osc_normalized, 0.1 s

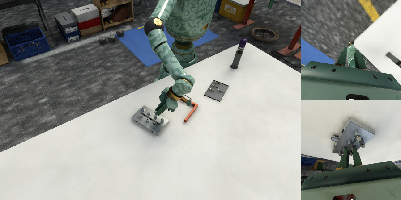R 333 -688 76, -36 -40 -85, 73 -68 1, 13. L 400 361 267, 0 0 -100, 30 -95 -1, 24. Base. Camera 758 -1227 911, -45 51 -74, 75 66 0

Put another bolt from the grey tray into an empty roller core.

[-0.004, -0.004, -0.009, 0.000, 0.000, 0.000, 0.99, 0.000, 0.000, 0.000, 0.000, 0.000, 0.000, 0.56, 0.000, 0.000, 0.000]
